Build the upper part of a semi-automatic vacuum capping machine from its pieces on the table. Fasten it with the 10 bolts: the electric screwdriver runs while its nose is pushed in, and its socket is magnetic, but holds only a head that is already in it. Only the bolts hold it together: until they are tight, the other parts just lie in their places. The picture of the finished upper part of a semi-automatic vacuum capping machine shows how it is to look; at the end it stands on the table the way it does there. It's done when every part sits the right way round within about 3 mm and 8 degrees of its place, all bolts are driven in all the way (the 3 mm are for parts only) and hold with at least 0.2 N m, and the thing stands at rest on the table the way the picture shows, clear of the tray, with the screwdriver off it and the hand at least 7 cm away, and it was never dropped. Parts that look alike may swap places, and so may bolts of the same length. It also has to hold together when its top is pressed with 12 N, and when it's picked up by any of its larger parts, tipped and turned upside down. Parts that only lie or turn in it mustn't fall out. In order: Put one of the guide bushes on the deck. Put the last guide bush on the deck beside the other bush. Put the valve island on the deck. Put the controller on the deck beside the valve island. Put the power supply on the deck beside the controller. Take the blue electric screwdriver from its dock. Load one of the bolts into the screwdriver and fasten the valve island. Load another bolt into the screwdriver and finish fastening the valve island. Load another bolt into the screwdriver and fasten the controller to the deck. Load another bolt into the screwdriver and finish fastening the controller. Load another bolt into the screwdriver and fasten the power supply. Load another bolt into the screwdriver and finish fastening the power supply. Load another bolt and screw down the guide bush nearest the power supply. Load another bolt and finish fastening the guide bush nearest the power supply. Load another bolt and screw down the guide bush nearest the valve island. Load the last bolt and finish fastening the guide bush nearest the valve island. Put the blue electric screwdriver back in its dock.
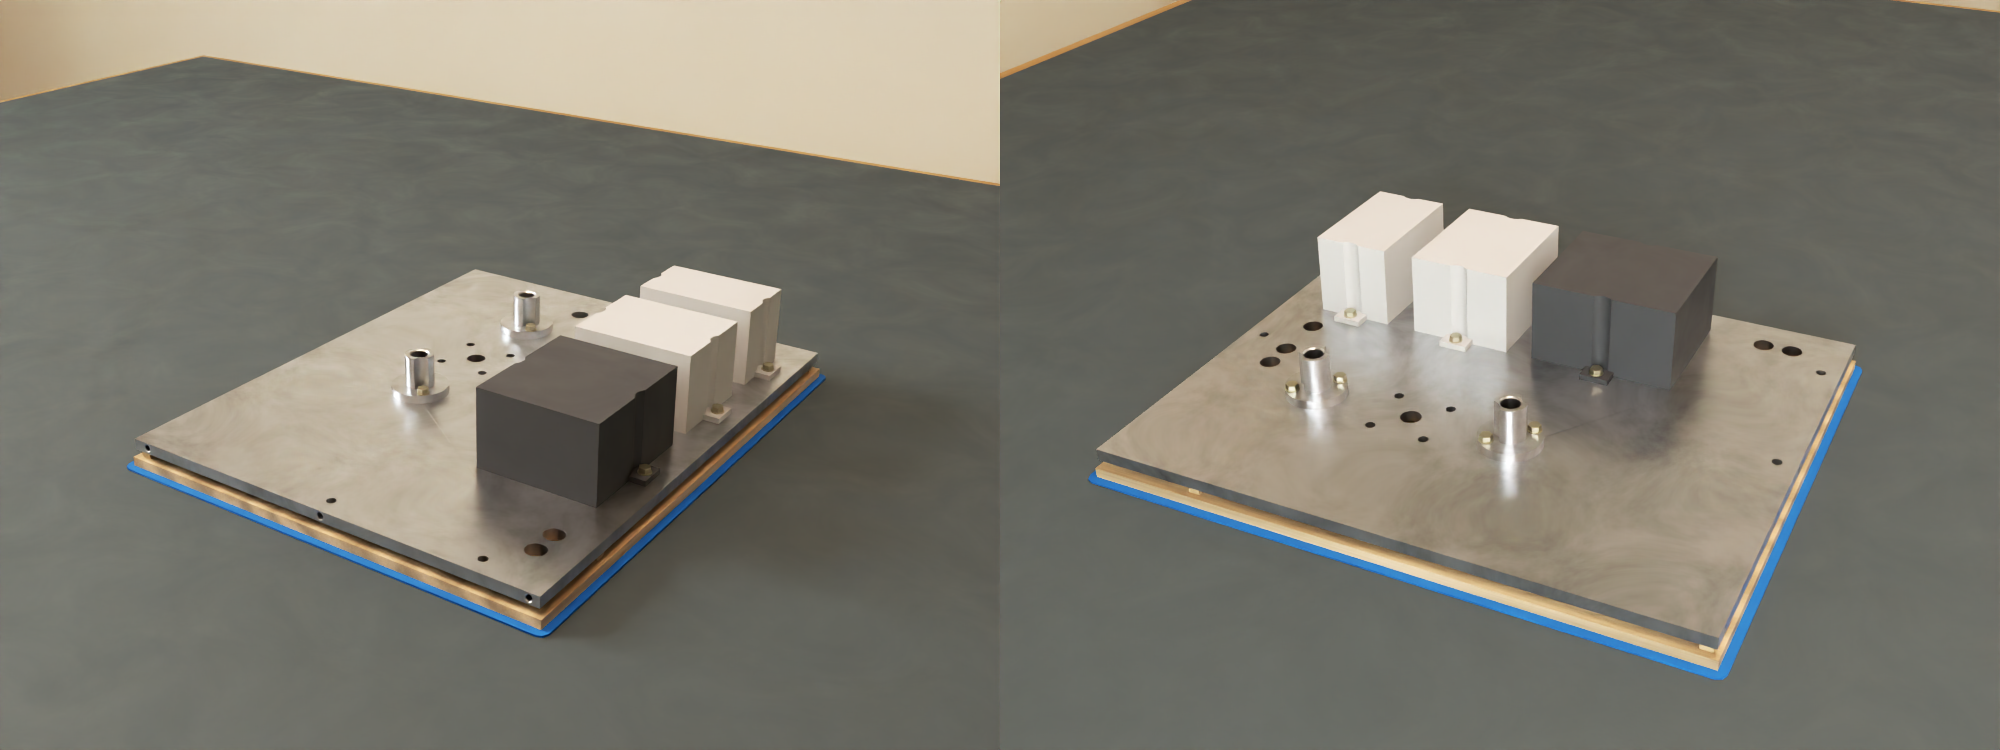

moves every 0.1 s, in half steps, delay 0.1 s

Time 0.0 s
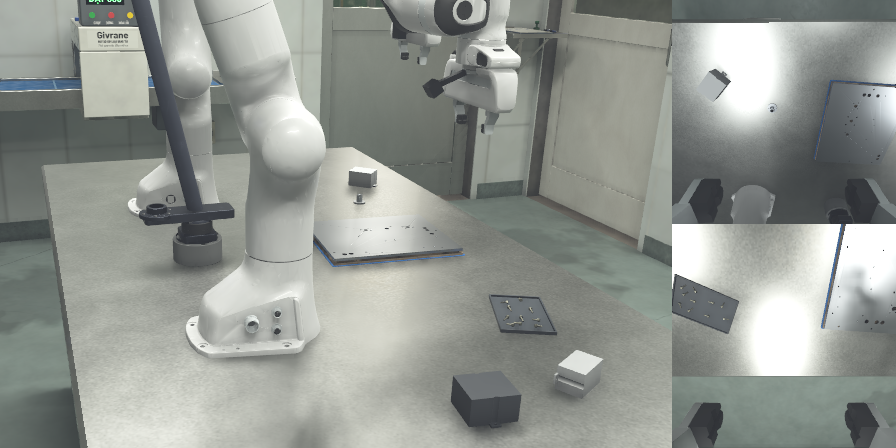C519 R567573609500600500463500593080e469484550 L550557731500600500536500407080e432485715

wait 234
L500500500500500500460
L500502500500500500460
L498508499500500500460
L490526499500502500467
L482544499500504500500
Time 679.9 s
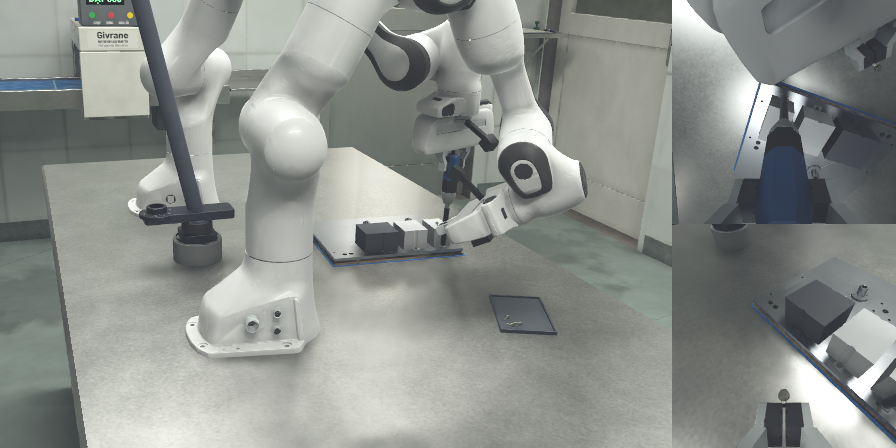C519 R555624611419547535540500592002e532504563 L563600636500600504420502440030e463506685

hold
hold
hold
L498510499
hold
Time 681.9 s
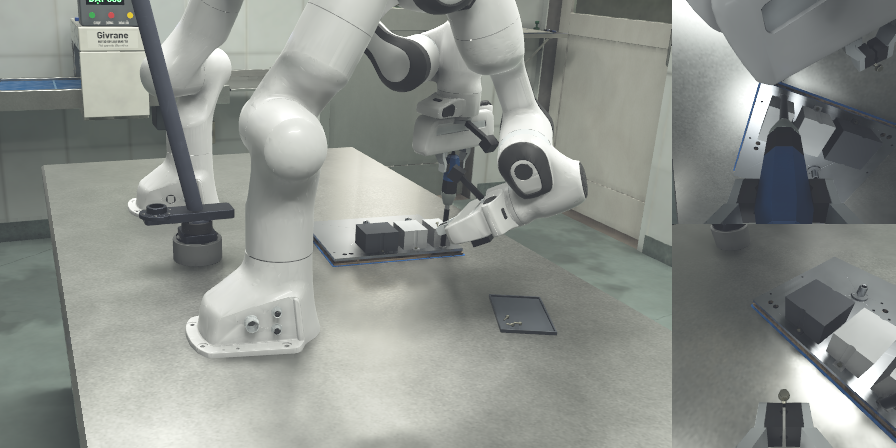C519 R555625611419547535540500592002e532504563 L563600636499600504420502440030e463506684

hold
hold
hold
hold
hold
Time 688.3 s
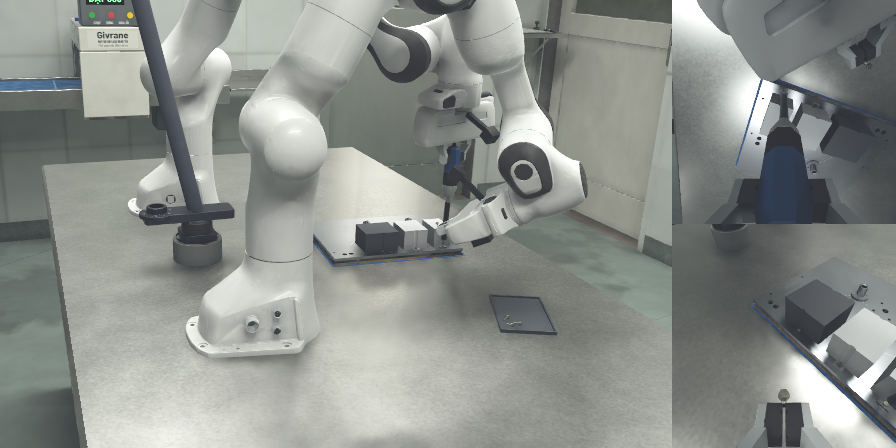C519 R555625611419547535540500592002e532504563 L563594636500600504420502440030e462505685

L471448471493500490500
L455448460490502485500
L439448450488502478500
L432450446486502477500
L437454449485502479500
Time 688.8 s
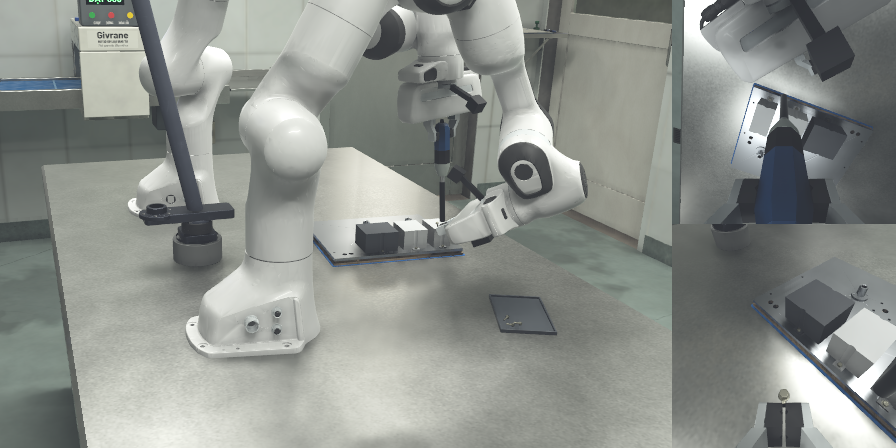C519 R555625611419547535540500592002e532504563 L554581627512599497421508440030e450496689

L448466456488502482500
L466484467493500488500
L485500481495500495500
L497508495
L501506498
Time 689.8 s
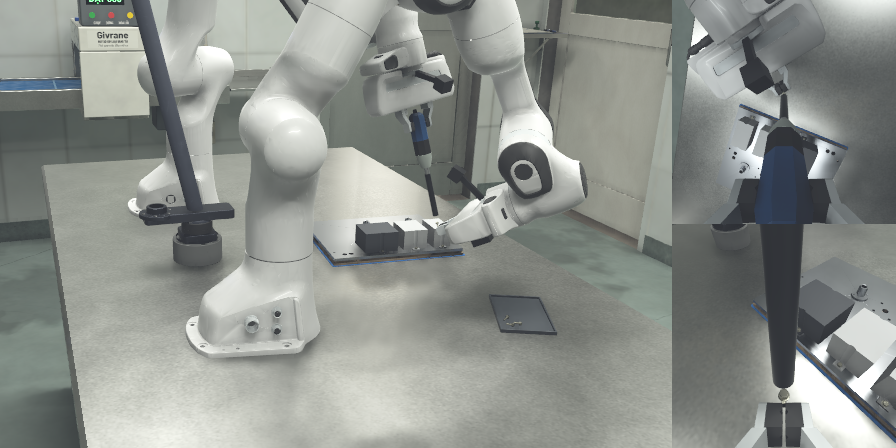C519 R555625611419547535540500592002e532504563 L542576617526596488422514439030e441490692

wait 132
L500500500
L502502501
L502506501
L502506501
L502504499
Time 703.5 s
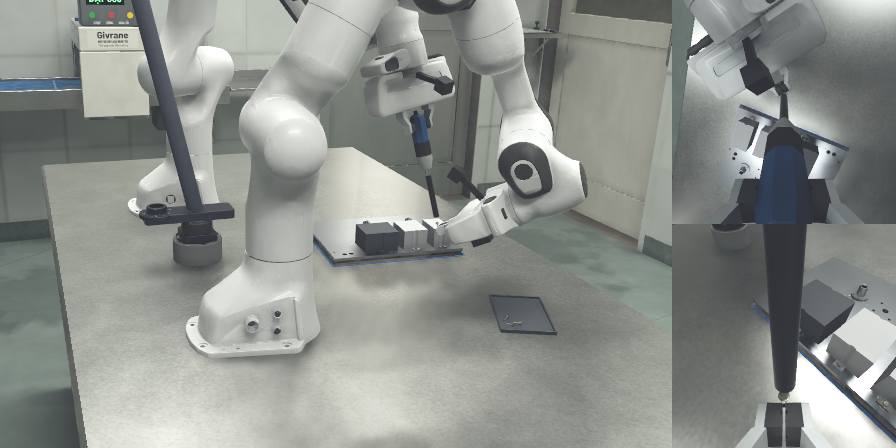C519 R555625611419547535540500592002e532504563 L543577617526596488422514439030e441491692

L502504499
L502506501
L500506500
L501504498
hold
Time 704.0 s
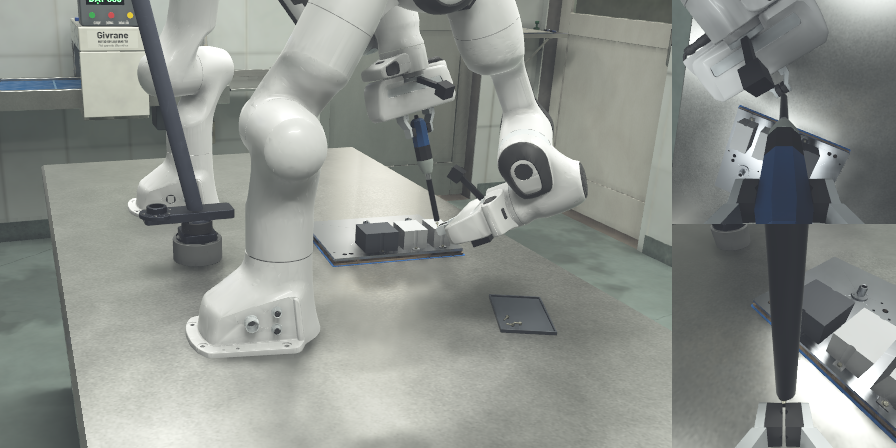C519 R555625611419547535540500592002e532504563 L543579617526596488422514439030e442491691

L502500501
hold
L500500500
L498500499498494501500
L499500498493480502500
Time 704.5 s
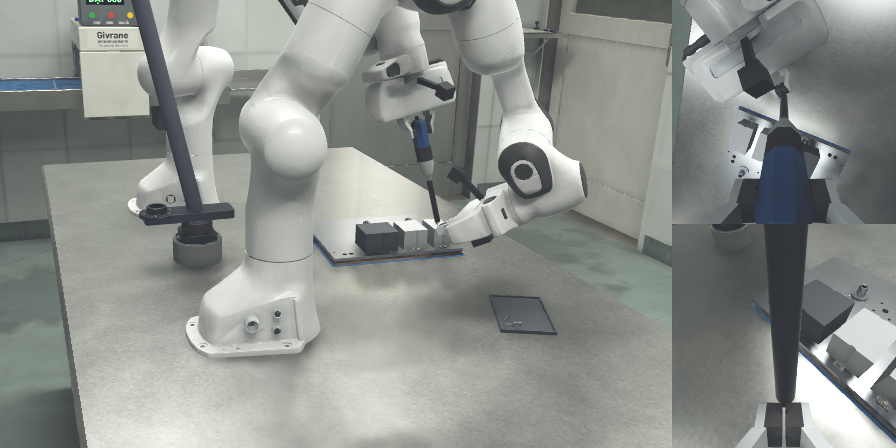C519 R555625611419547535540500592002e532504563 L543579616526596488422513439030e442491691

L501500498491468504500
L502498499491464504500
L502498501491466504500
L501498502489466501500
L501500502489466501500
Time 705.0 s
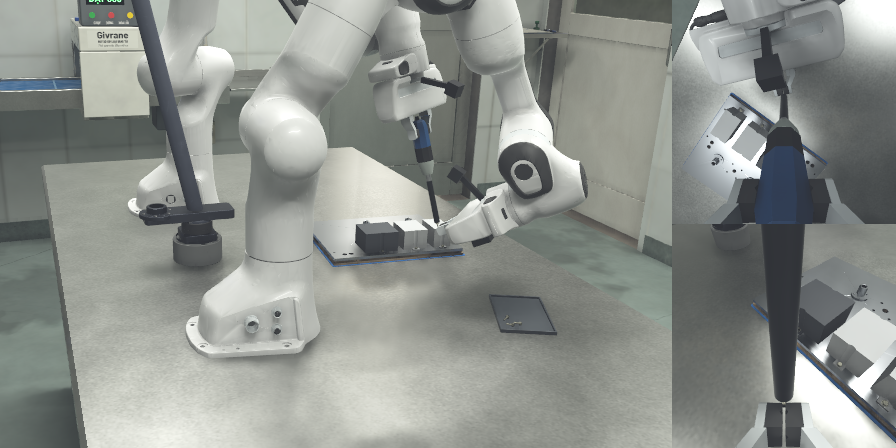C519 R556625611419547535540500592002e532504563 L544579616526596488443505418030e442491691

L500500500491466504500
L500500500491466504500
L498498499491466502500
L500498500491466504500
L502498501491466504500
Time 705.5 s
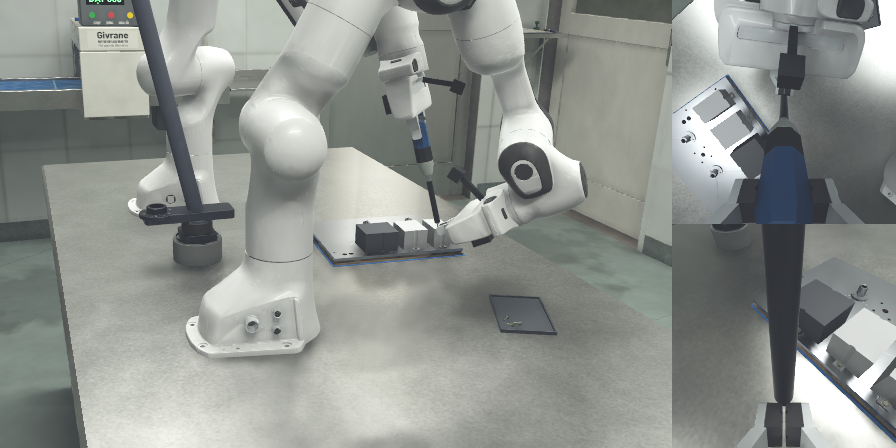C519 R555625611419547535540500592002e532504563 L543579616527595488474496404030e442491690

L502500501491466504500
L500498500491466502500
L500498500491466502500
R500500500 L500498500491466504500
L500500500493472504500
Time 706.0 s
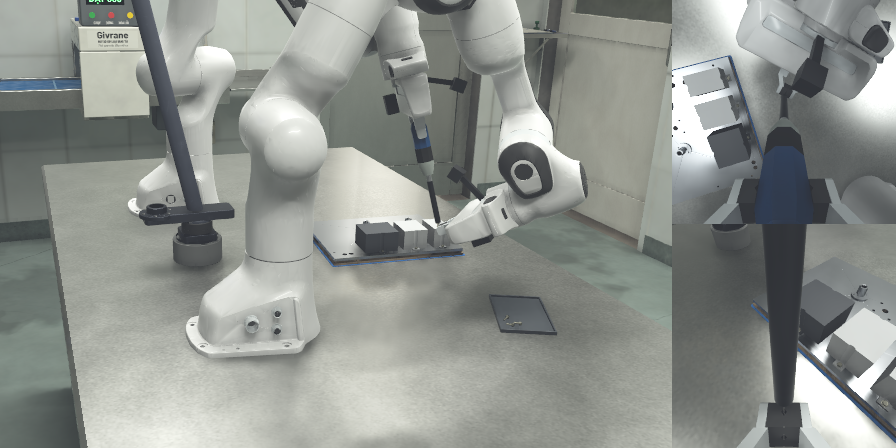C519 R556625611419547535540500592001e532504563 L544579617528595489507486401030e442491690

L500500500498486501500
hold
hold
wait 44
R500500500500500500515
R500500500500500500509
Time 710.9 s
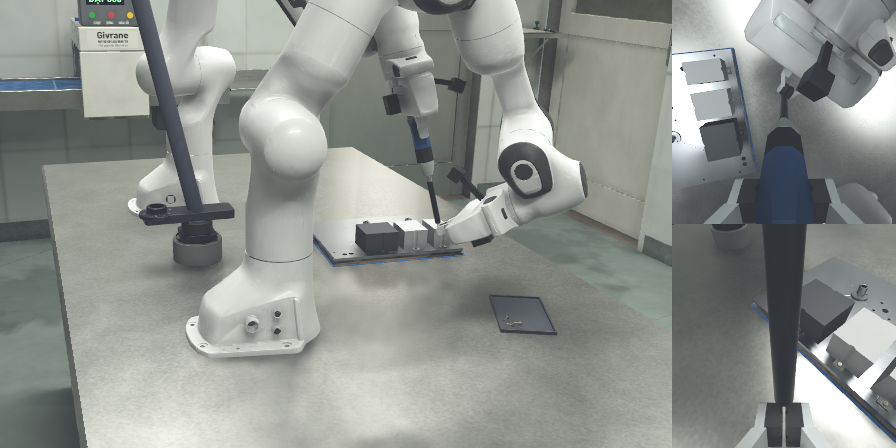C519 R556625611419547535540500592002e532504563 L544579617528596489516484403030e442491690

hold
hold
hold
R502500501
R505500497
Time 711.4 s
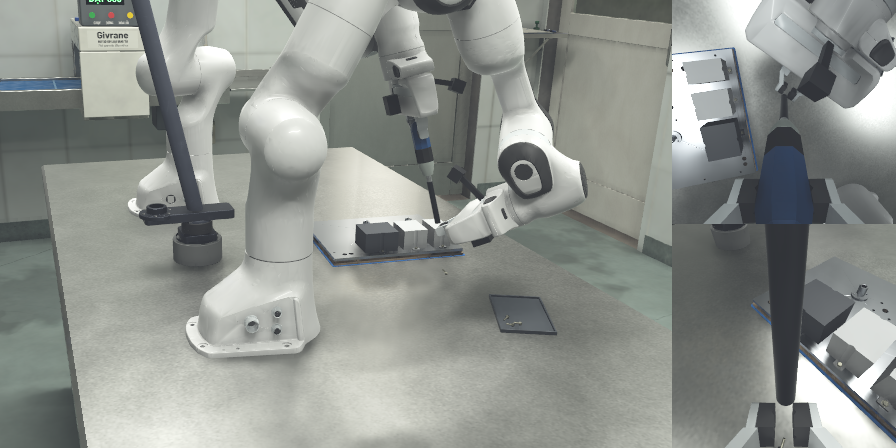C519 R555625611419547535540500592011e532504563 L544579617527596490516485403030e442491690

R512500495
R520500489501498496500 L499496502
R524502480503496490500 L499492504
R528506466505492481500 L500490516499498502500
R528512454509488469500 L501492540500498506500
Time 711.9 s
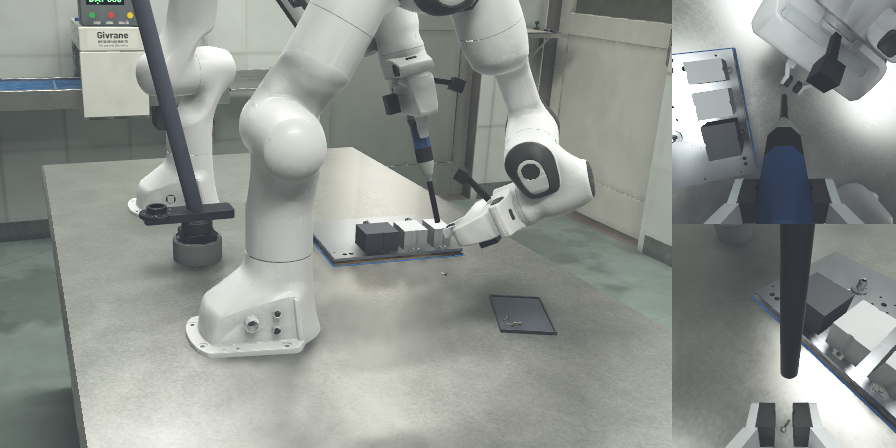C519 R559625609420550535539498592011e533504562 L544579617527596490516485403030e441491690

R528516444509482459500 L507498564502500509500
R528518437509478453500 L512504584503502511500
R529520435508474450500 L512508597503500511500
R527520435504472449500 L513506601503500511500
R527520435501470451500 L511508601504500514500
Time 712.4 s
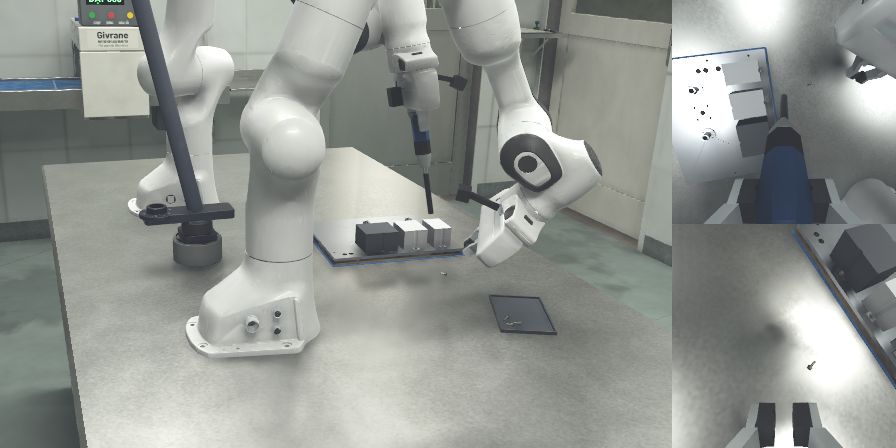C519 R567629594438573527517478596011e526498558 L545579635520598491517488402030e440489696

R527520435501468452500 L512508603504500514500
R529520435498466454500 L512510603504500514500
R529520435497466453500 L512510603503500513500
R529520435494464455500 L514512599505500512500
R529522433489464457500 L512516591503500511500
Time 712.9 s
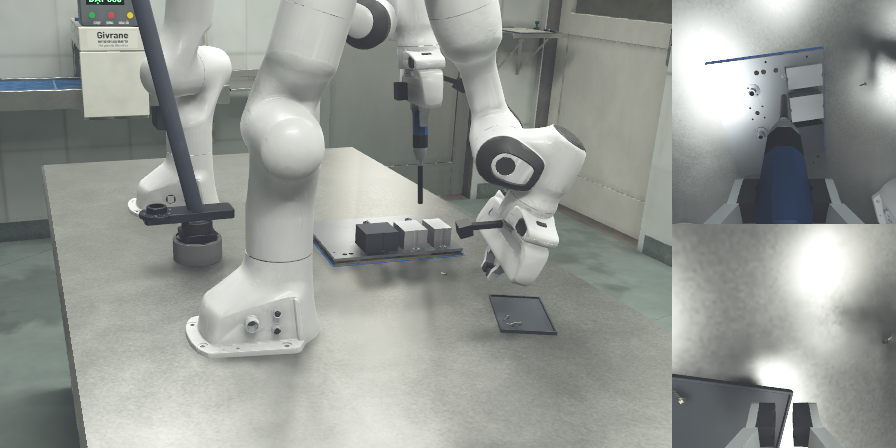C519 R575635576468594514477478595011e519494555 L549582663507600494517493402030e440488702

R528522439488466461500 L506526566504500509500
R523524448489472466500 L502542538503500505500e518508488
R515528463492480475500 L495550509
R508530479496488486500 L493544494502500501500
R503526490498494493500 L494530490
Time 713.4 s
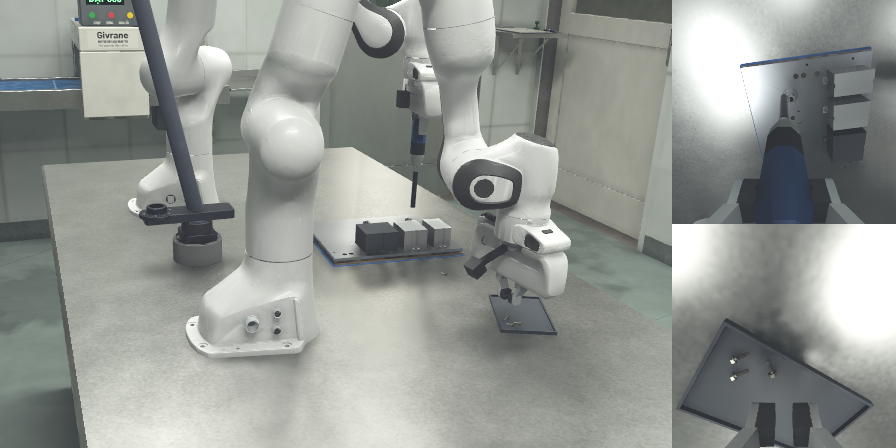C519 R581641561498600501446498584011e524496554 L550592678501600496518496402030e445490701

R501518498 L496516493
L499504498
hold
R500500500
hold
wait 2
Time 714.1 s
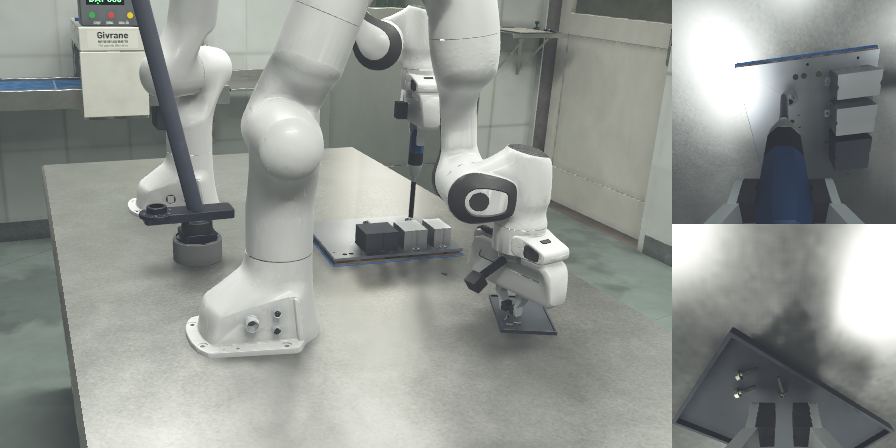C519 R582644560500600500445500583011e526498555 L549596676501600497518496402030e445490701

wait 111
L502492501
L501480502
L500468506
L498458516
L491454533
L481460553
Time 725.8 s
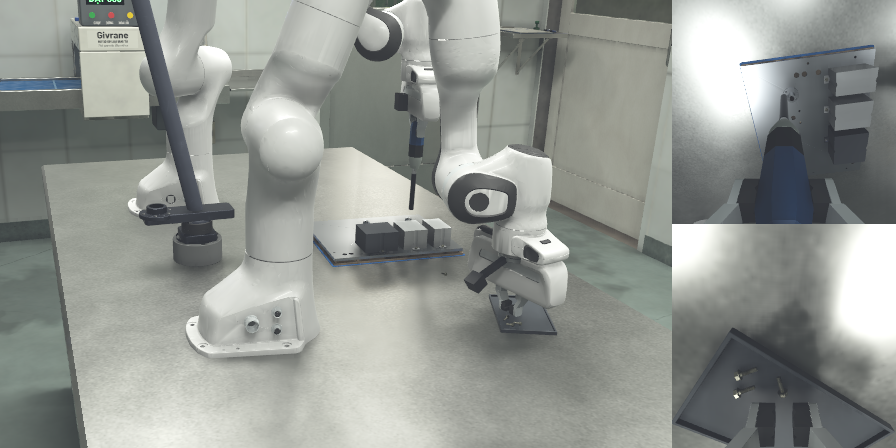C519 R582644560500600500445500583011e526498555 L549590678501600497517497402030e443489703

L472468571501500502500
L467472582
L465472586502500501500
L464474590
L463476587
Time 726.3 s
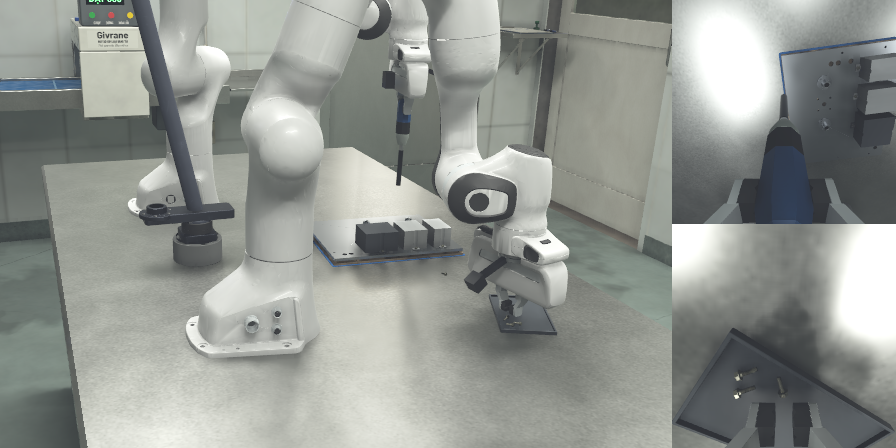C519 R582644560500600500445500583011e526498555 L542581697500600498517498402030e432485712

L463474587502500501500
L465474588
L465474586502498501500
L467476582502498501500
L469478572502500501500
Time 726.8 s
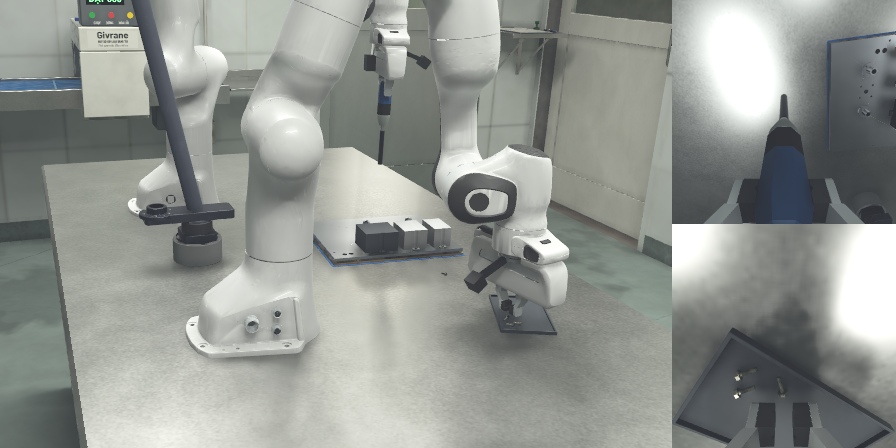C519 R582644560500600500445500583011e526498555 L532575721500600499518499402030e419484721

L478482556e474502520
L488488536
L495494517
L499496504502500501500
L500498500
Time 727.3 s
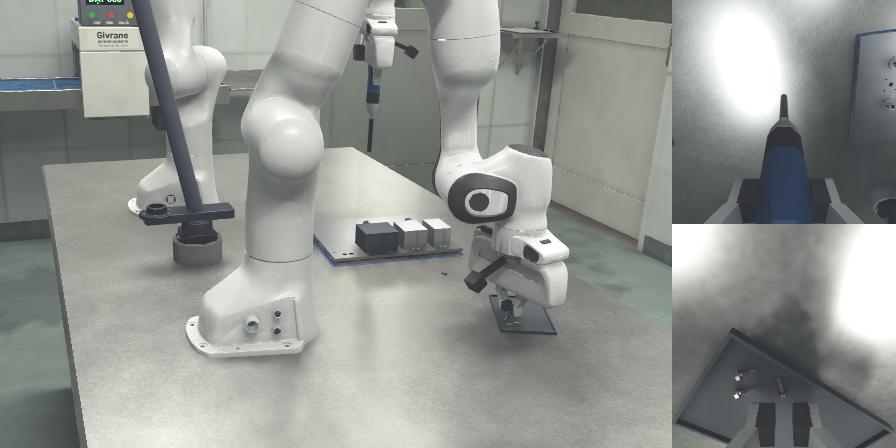C519 R582644560500600500445500583011e526498555 L526571734500600499518499402030e412484725

hold
hold
hold
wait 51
R500496500
R500486500
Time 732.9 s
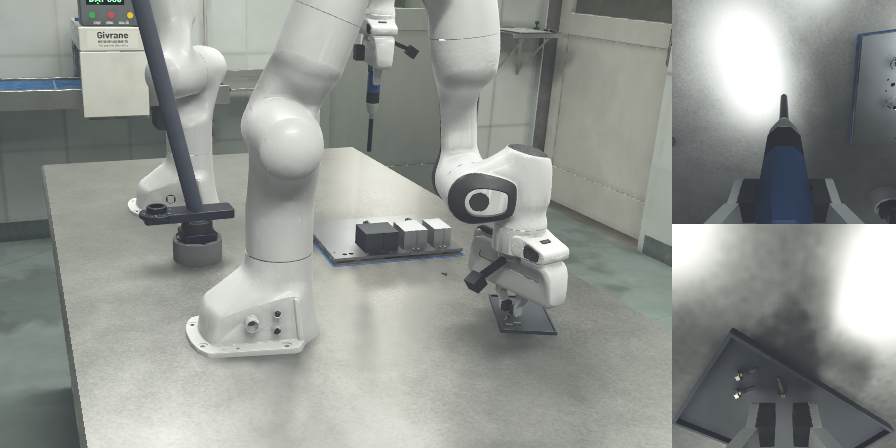C519 R582644560500600500445500583011e526498555 L526571734500600500518500402030e412484725

R500476500
R498466506
R492460512498502499503
R483458532498504499500
R471462550499506502500
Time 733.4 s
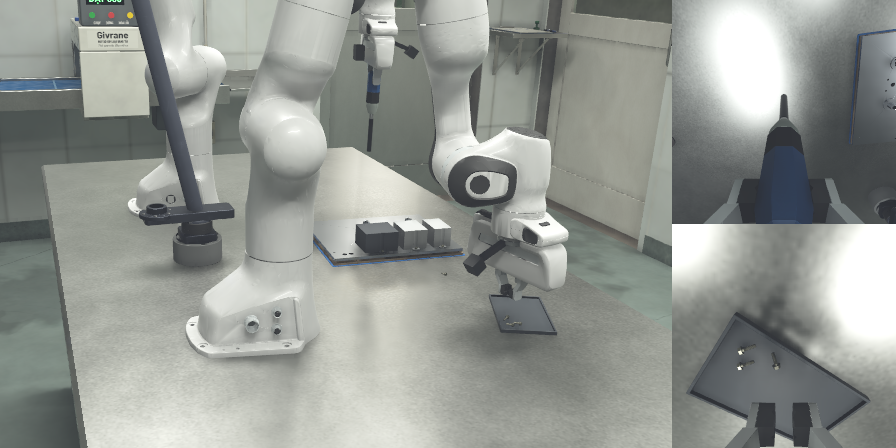C519 R581636562501600500446501584014e519493554 L526571734500600500518500402030e412484725

R462462568499508502496
R456462577500510500500
R452464582500508500500
R452466582501508502500
R452464582501508502500
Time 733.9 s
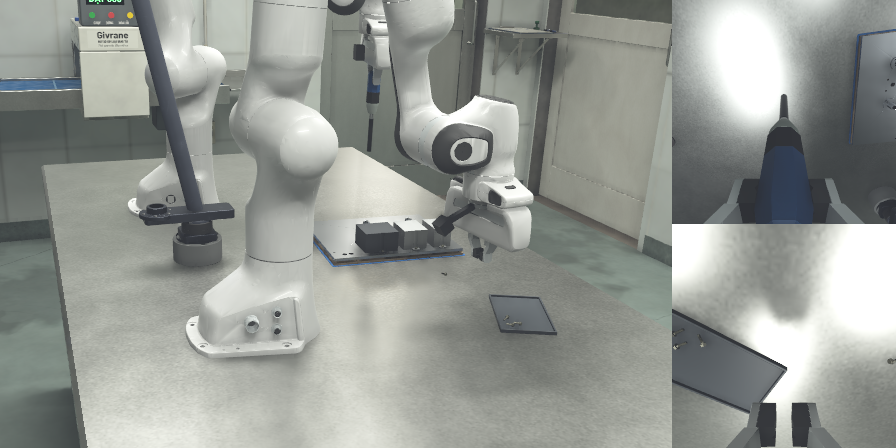C519 R569626582501600499453501588010e504487555 L527571734500600500518500402030e412484725

R452464582500508500500
R454464583500510500500
R454466581501510502500
R460470574501508502500
R466474561502504501500
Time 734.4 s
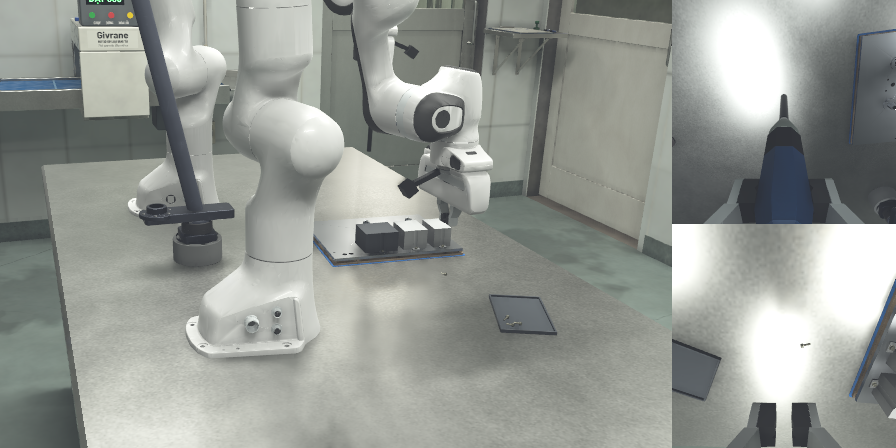C519 R557617603500600499461501592010e492484554 L526571734500600500518500402030e412484725

R478484540502502501500
R490490522
R498498508499502502500
hold
hold
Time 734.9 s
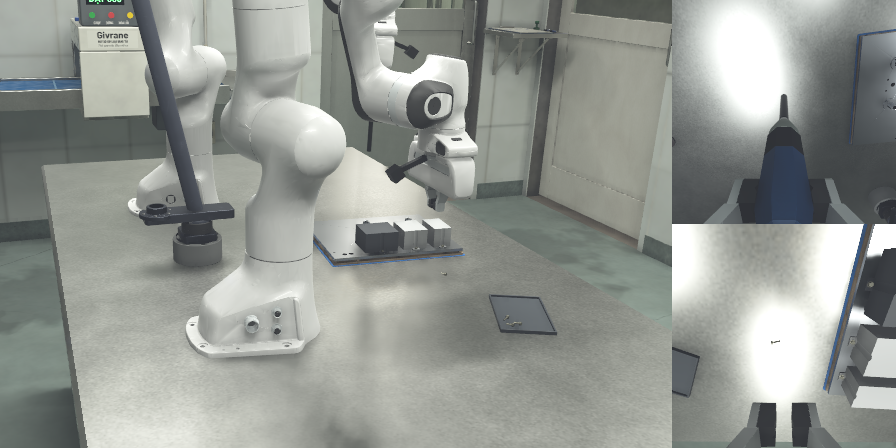C519 R553614611500600499464501593010e489484554 L526571734500600500518500402030e412484725

hold
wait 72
R500500500500496500500
R500504500500490500500
R502512501500476500500
R506524502500456500500
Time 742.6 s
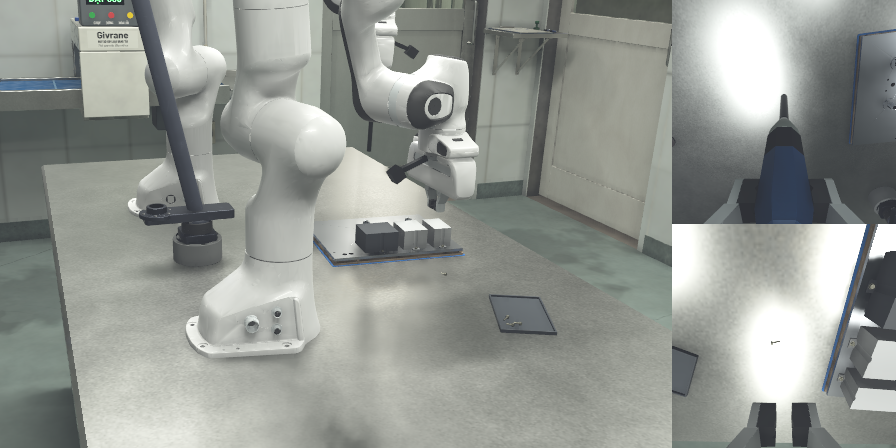C519 R553614611500600499460500592010e489484555 L526571734500600500518500402030e412484725

R508534500500436500500
R508542500500424500500
R508544502500418500500
R508544502500416500500
R510544503502414499500
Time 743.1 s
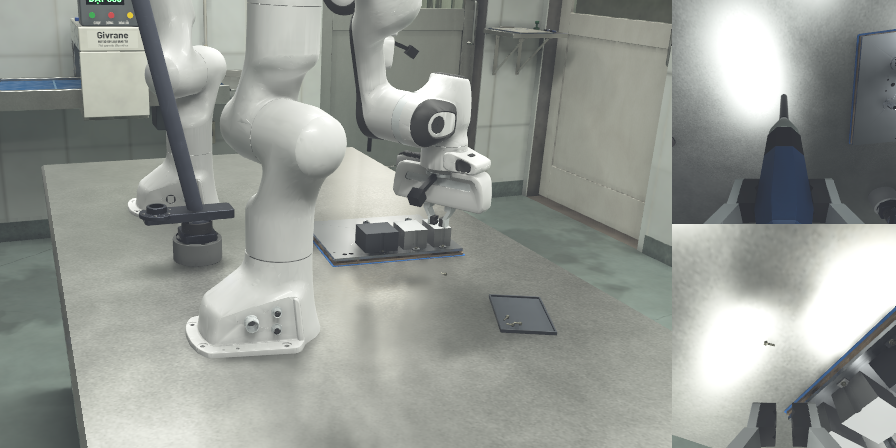C519 R555623611500600499415500553010e498487561 L526571734500600500518500402030e412484725

R510546501502414499500
R510546501500416500500
R508544500500420500500
R508544502501430498500
R506544500501446498500
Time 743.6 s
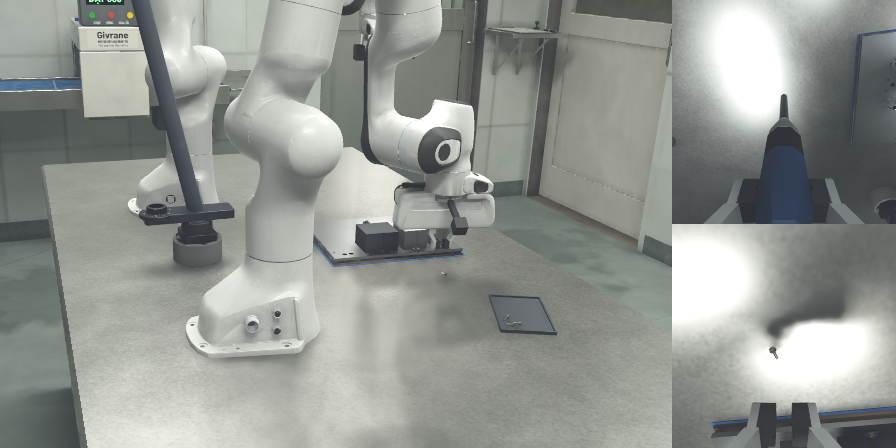C519 R557635612500600500403499475010e511492568 L526571734500600500518500402030e412484725

R502540501500468500500
R502532501500486500500
R502520501
R500510500
R500504500
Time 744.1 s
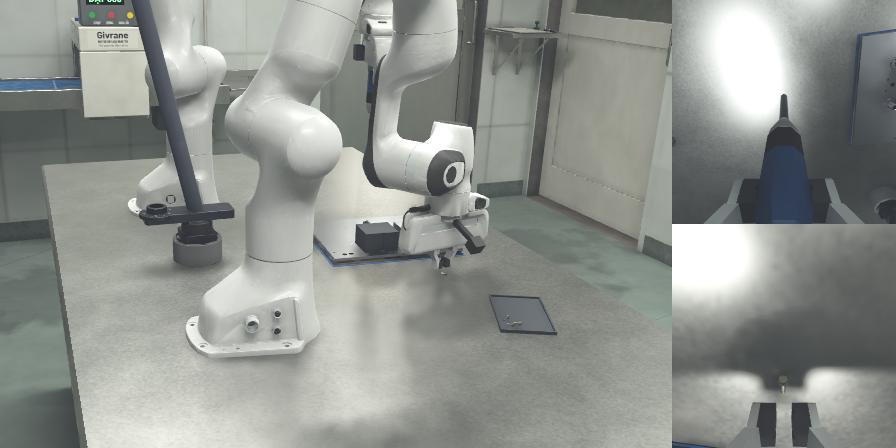C519 R558645612500600499414500448010e519498572 L526571734500600500518500402030e412484725

R500502500500500500500
hold
hold
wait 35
R500502500502502501500
R500504500502504501500
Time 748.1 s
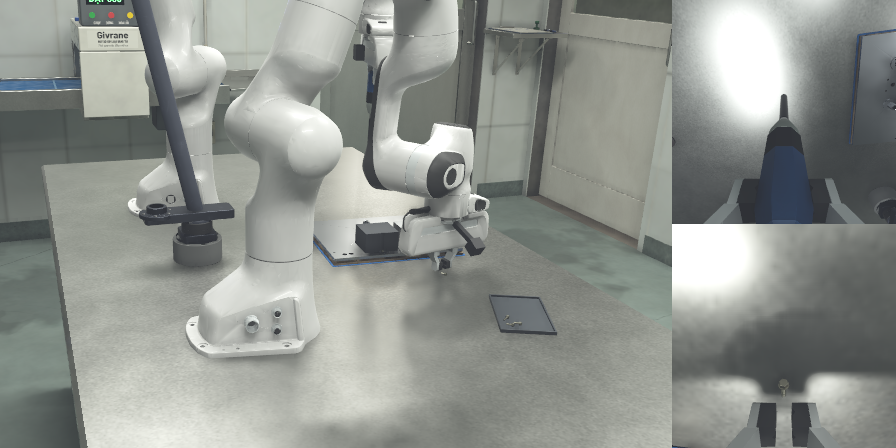C519 R558645612500600500414500449010e520498572 L526571734500600500518500402030e412484725

R500506500500504500500
hold
R502502501500502500500
R502504501
R500506500500502500500
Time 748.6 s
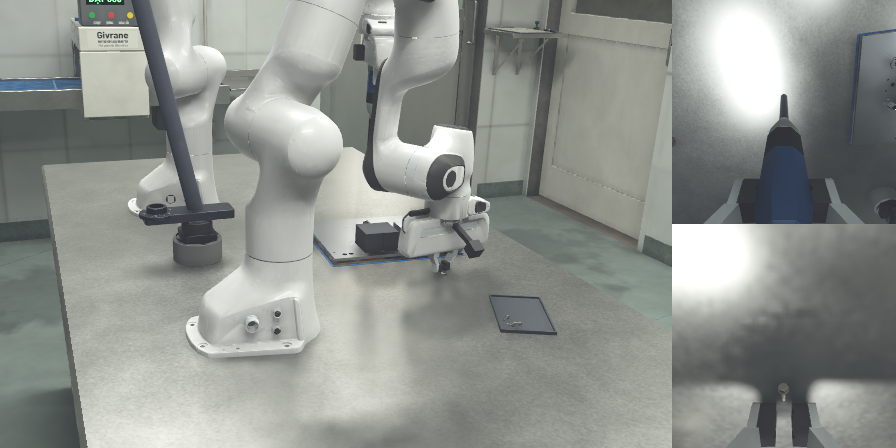C519 R558646612500600500413500451010e520499573 L526571734500600500518500402030e412484725

R500506500
hold
R500502500
hold
R500502500
hold
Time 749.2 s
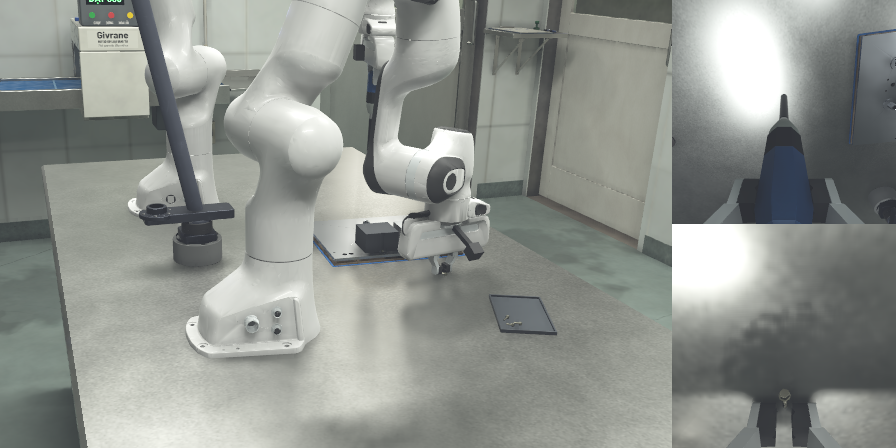C519 R558648612500600500412500452010e521500574 L526571734500600500518500402030e412484725

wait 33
R500500500500500500497
hold
hold
hold
R500500500500500500497
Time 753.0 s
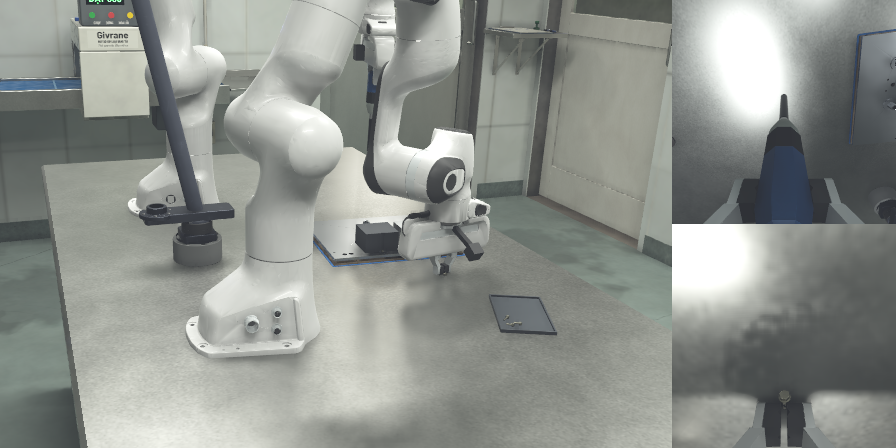C519 R558648612500600500412500452003e521500574 L526571734500600500518500402030e412484725

hold
hold
hold
hold
R500500500500500500506
hold
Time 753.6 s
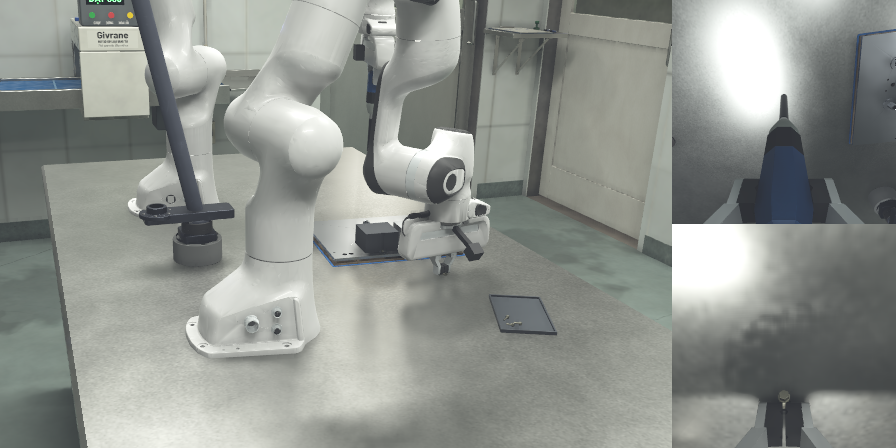C519 R558648612500600500412500452002e521500574 L526571734500600500518500402030e412484725

hold
hold
hold
hold
R500500500500500500506
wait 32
R500500500500500500490
R500498500 L500496500
R500490500 L502494492
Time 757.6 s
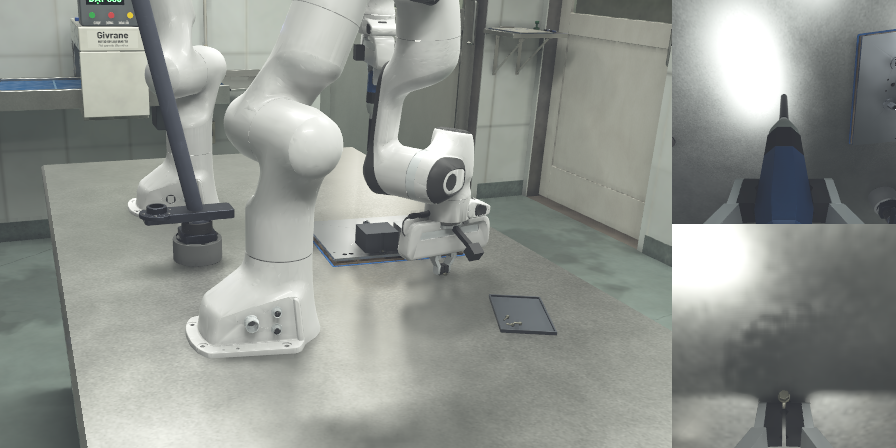C519 R558648612500600500412500452002e521500574 L526571734500600500518500402030e412484725

R501480498500502500500 L505490483
R501472498501508502500 L507490460499500498500
R498468499504518509500 L508492436497500495500
R498470499504532516500 L509496415498500493500
R498476499504548522500 L512498406498500493500
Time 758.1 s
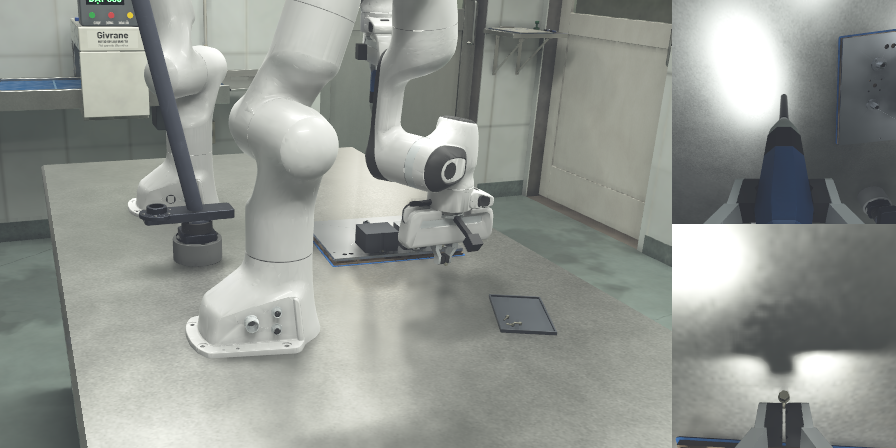C519 R558641612496600502408497461002e518497569 L528570723503600499518498402030e412484724

R496482499505558526500 L513500404498502493500
R496484501502560530500 L513500402498502493500
R498486501499560533500 L513502402496500493500
R498486501497560534500 L513502402496500493500
R498486499492560535500 L513500404498500493500
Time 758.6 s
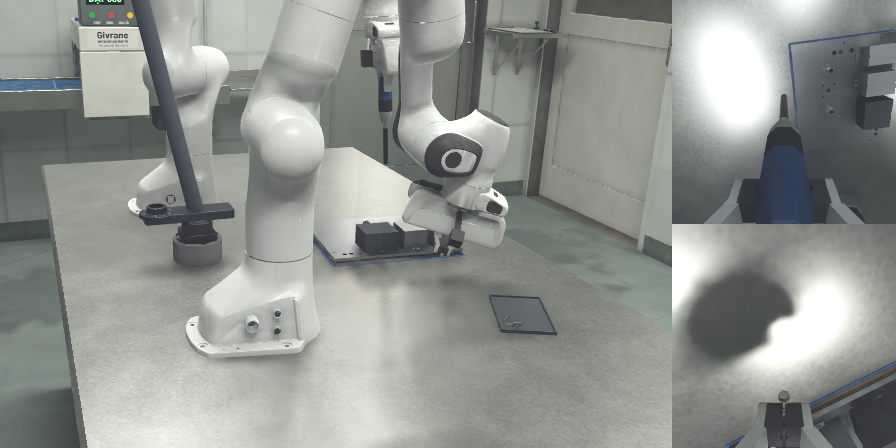C519 R557637612474596512405472514002e518495563 L532570697509600497518495402030e414483721

R498484499490560537500 L513500402498500493500
R496484499485558537500 L513502402496500493500
R499486498483556539500 L513502404496502493500
R498486499481552538500 L513502404498502493500
R499486498480552540500 L513502404498500493500
